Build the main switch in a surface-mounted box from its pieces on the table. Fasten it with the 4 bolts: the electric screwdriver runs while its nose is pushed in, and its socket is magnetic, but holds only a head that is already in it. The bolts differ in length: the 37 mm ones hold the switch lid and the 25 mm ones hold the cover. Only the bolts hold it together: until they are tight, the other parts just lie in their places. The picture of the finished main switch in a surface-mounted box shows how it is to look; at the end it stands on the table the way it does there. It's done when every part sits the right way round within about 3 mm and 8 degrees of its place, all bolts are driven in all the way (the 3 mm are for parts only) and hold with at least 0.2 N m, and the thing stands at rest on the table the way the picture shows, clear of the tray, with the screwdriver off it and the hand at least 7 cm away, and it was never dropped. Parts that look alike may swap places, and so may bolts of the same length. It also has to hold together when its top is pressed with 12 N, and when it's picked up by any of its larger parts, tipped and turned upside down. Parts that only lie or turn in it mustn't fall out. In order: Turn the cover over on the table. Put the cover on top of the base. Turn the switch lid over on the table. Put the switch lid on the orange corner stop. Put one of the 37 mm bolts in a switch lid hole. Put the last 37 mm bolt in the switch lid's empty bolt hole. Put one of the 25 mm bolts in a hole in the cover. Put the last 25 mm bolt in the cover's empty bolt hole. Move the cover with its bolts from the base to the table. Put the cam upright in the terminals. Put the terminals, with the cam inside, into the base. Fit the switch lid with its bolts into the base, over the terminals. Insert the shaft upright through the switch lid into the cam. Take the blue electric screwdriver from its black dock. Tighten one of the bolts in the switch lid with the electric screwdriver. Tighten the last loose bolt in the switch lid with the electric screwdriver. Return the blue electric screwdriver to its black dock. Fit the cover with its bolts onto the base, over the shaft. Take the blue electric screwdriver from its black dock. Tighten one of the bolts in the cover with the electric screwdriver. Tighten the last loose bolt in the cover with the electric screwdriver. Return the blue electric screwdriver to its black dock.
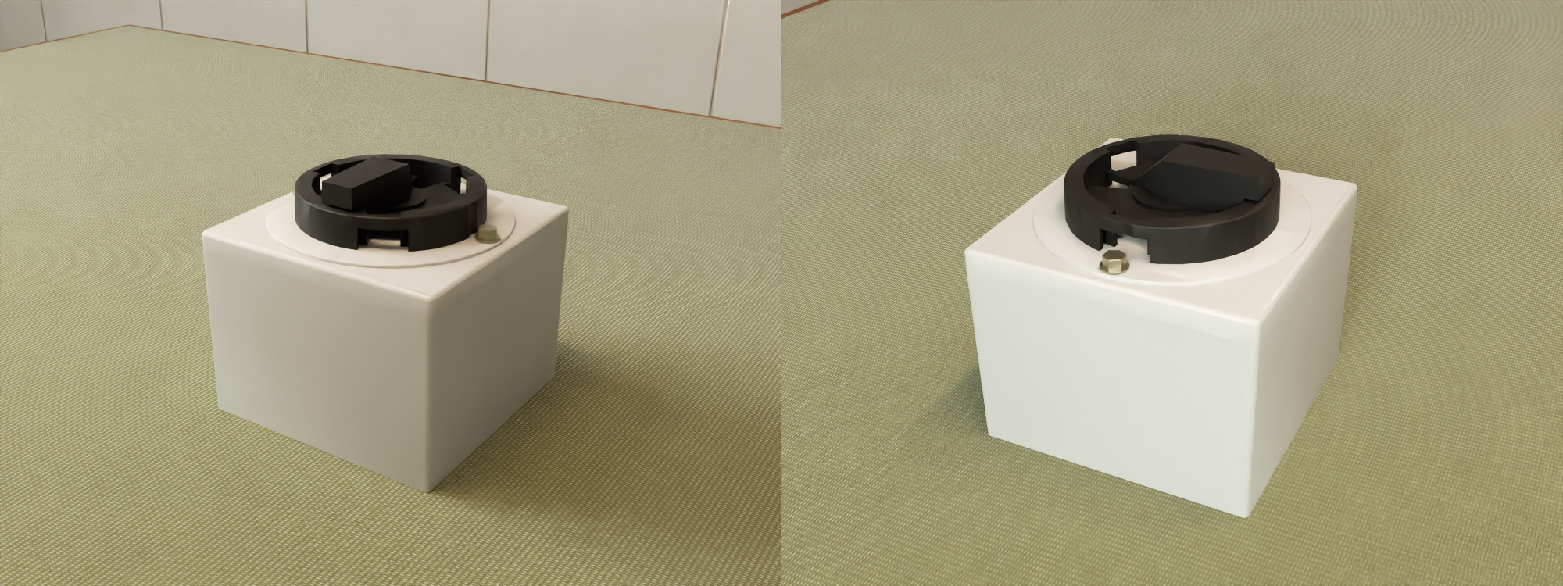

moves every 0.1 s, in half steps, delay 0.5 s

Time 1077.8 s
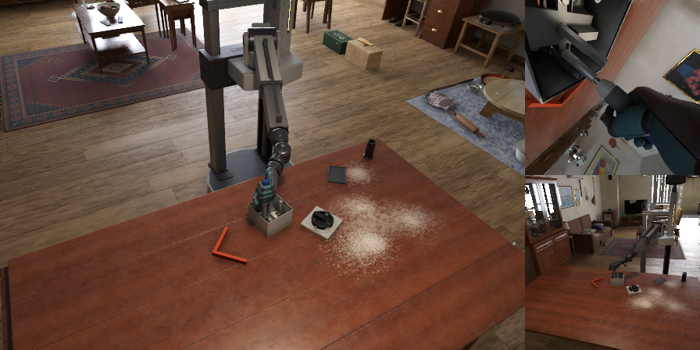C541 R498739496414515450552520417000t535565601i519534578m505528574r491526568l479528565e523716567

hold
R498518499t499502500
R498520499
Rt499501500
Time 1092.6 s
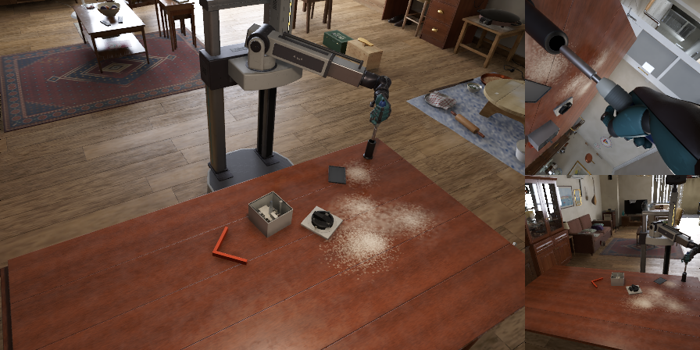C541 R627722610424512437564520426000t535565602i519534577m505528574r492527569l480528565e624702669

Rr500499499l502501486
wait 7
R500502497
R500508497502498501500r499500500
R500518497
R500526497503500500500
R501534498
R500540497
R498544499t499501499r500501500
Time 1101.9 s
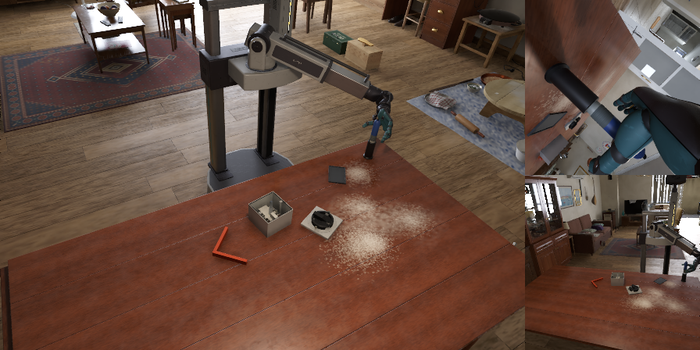C541 R641746621424512436565521427093t515490622i521604619m504605623r488605620l471602598e638721679

R498434496
R498456496
R498480496
hold
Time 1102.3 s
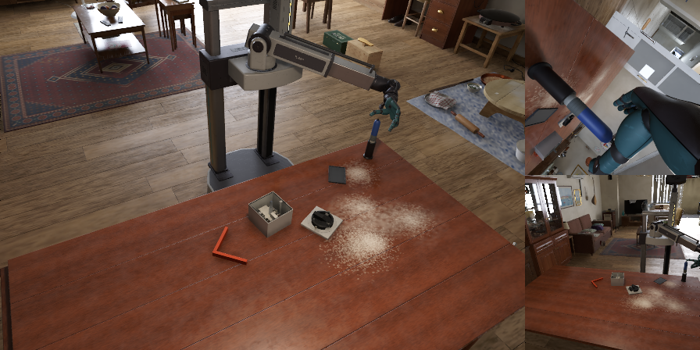C541 R645727625424513436565521427093t515490622i521604619m504605623r488605620l471602598e641706681

R500498497
hold
hold
hold
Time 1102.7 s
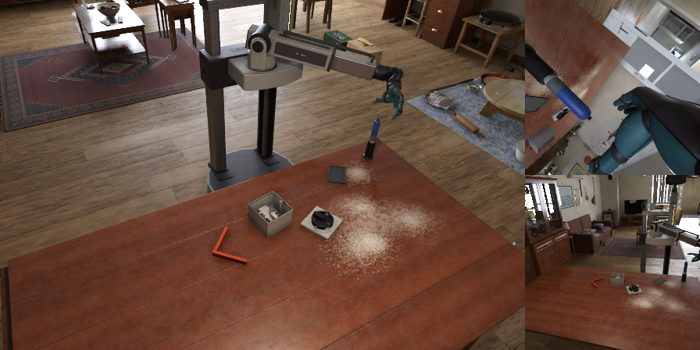C541 R645717625424513436565521427093t515490622i521604619m504605623r488605620l471602598e640697681

B503497500
B511489500
B522479500
B529473500
B528473500
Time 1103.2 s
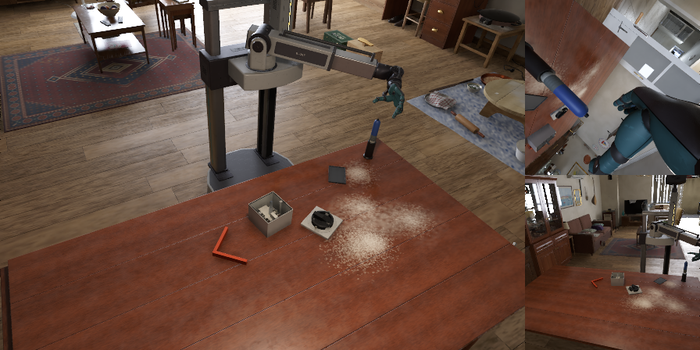C541 R645717625424512436565521427093t515490622i521604619m504605623r488605620l471602598e640697681

B520480500
R501498506
hold
hold
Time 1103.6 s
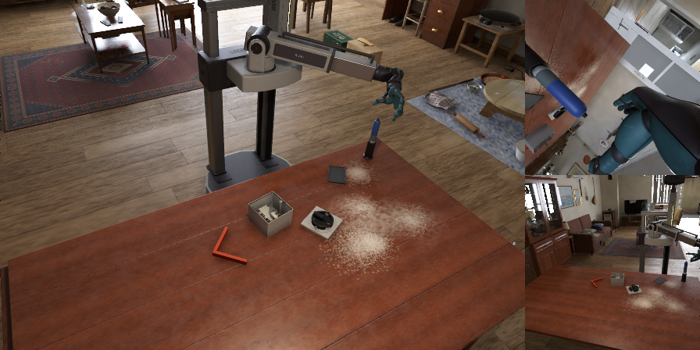C541 R642717614424512436565521427093t515490622i521604619m504605623r488605620l471602598e637697670

hold
hold
hold
hold
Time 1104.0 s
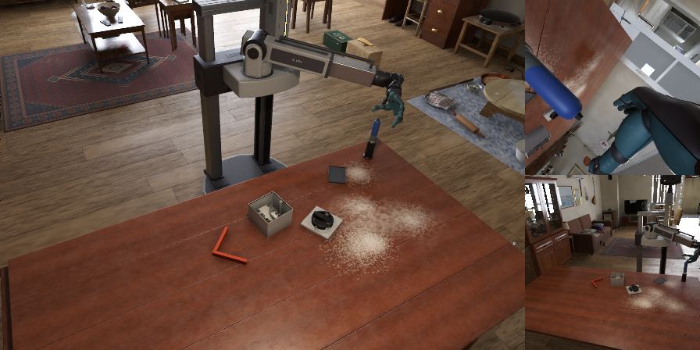C541 R640717607424512436565521427093t515490622i521604619m504605623r488605620l471602598e636697663

hold
hold
hold
hold
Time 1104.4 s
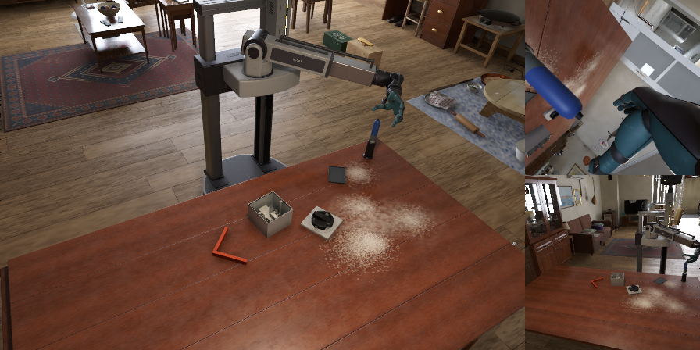C541 R640717607424512436565521427093t515490622i521604619m504605623r488605620l471602598e635697663

hold
Ri501500500
Ri502500500r500482503l500494503
Rm501500499r500456496l502474507
Ri502500500m502500499r502434473l507444495
Rm502500500r504444456l509440475
Rr503470463l508457467
Rr501491480l504484478
Rr500499495l502496489
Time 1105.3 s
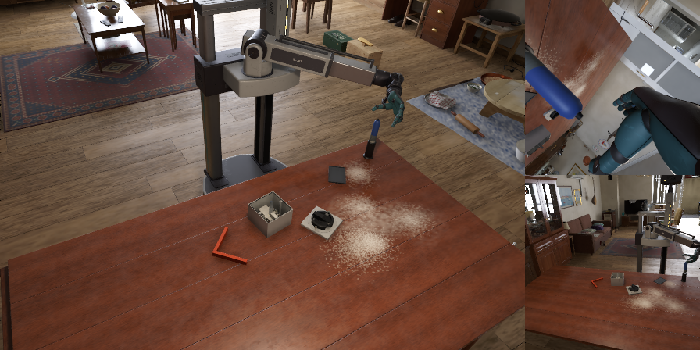C541 R640717607424512436565521427093t515490622i522604619m504605623r487587623l472594602e635697663

Rr500499497
Rl502499496
hold
hold
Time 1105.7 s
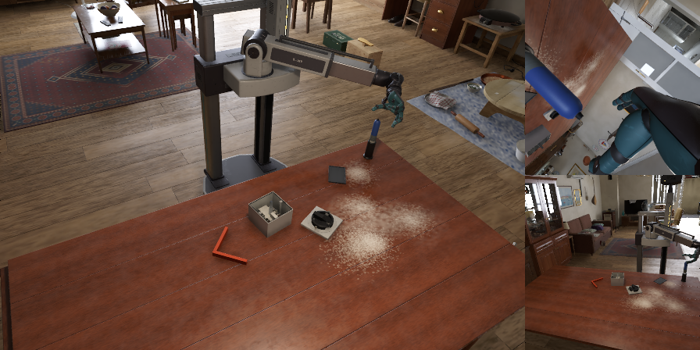C541 R640717607424512436565521427093t515490622i524604619m506605623r491532581l480534576e635697663

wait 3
R496500495501500498500
R491504486504500495500
R479510470506500492500
R465520450512500487500
R450526432517498480500
R443530422520498475500
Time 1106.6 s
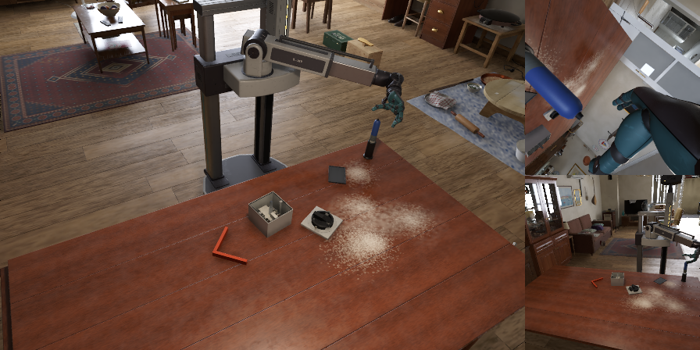C541 R640717607424513436565521427093t515490622i524604619m506605623r491531578l481532571e635697663

R439532417522498474500
R439534414522498474500
R439534414520498475500
R438534415520500475500
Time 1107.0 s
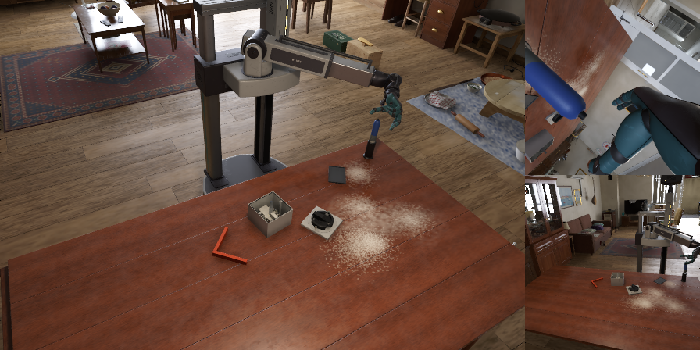C541 R635720600425522437566521428093t515490622i524604619m506605623r491531578l481532571e627696654

R438534415522500474500
R439534414522498474500
R439534414522498474500
R436536414522498474500
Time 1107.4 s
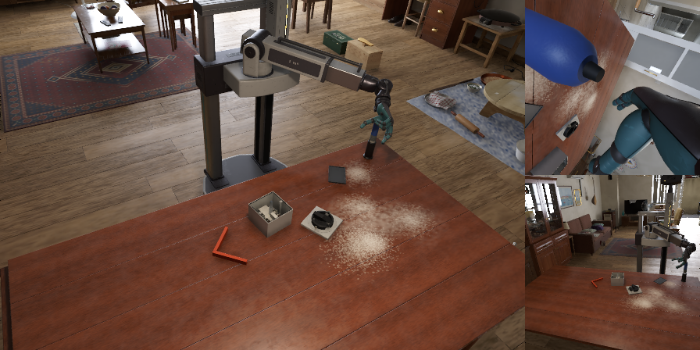C541 R622728583432544442571519432093t515490622i524604619m506605623r491531578l481532571e611694637

R436536414522498474500
R437536417522498474500
R435536416522498474500
R438534415519500474500
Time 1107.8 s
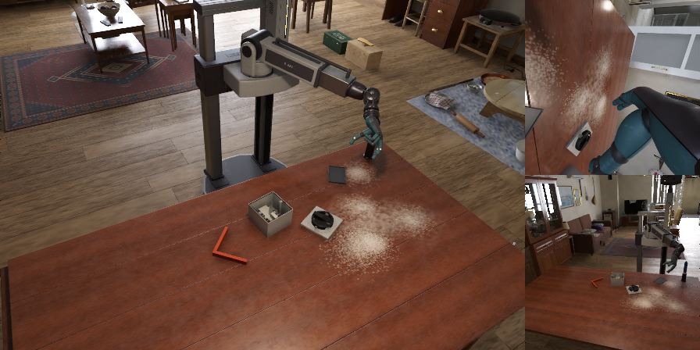C541 R609737563443566451574516435093t515490622i524604619m506605623r491531578l481532571e595693618

R436532412519500474500
R439532414522498474500
R437534413522498474500
R436536414520500475500
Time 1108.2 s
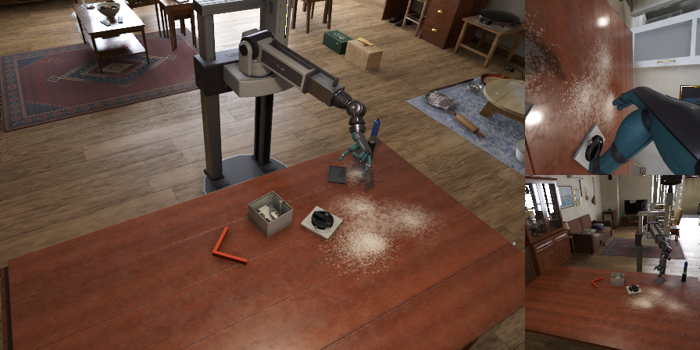C541 R598744548456581461577512438093t515490622i524604619m506605623r491531578l481532571e578695598

R436536414520500475500
R440534419520500475500
R447530430516500477500
R460522449512500484500
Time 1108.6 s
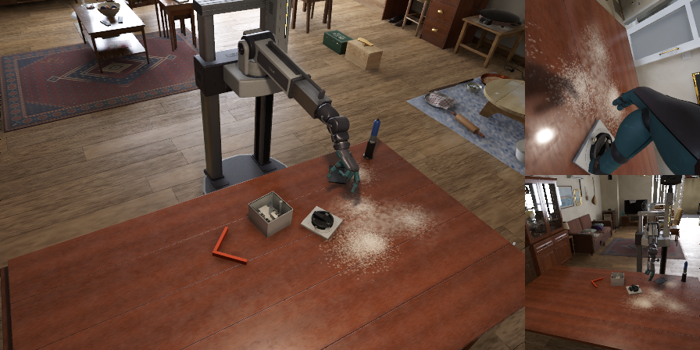C541 R585752530472592474580507440093t515490622i524604619m506605623r491531578l481532571e561699576

R477514471507500490500
R489506487
hold
hold
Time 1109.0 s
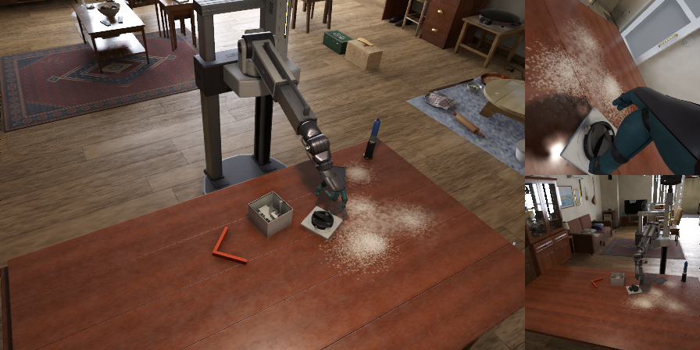C541 R573759514489599488581502441093t515490622i524604619m506605623r491531578l481532571e544705554

hold
hold
hold
hold
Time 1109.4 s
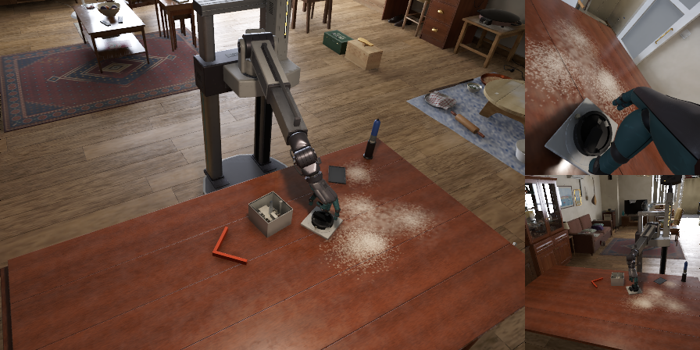C541 R569762508495600493581500441093t515490622i524604619m506605623r491531578l481532571e540707548

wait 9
R501502498
R501512498
R503522500
R503532500
R506536499500502500500
R503530500
R500522500
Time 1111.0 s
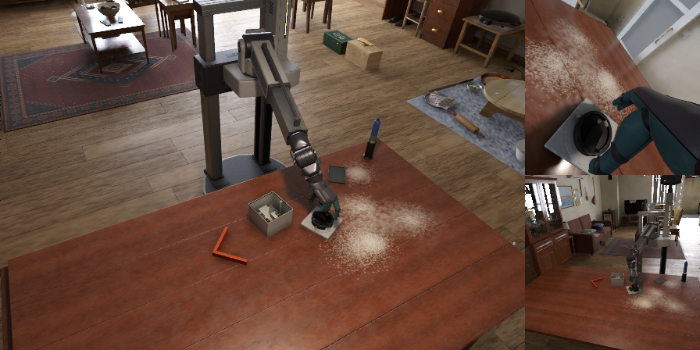C541 R569763508495600493581500441093t515490622i524604619m506605623r491531578l481532571e540708549

hold
hold
hold
R501500498
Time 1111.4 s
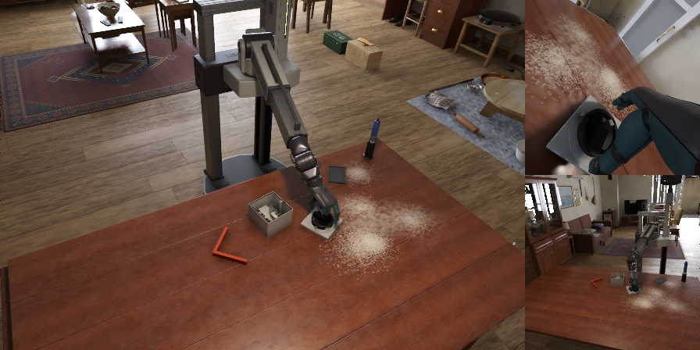C541 R570769508495600493580500440093t515490622i524604619m506605623r491531578l481532571e541713549

hold
hold
R500502500
R500504500
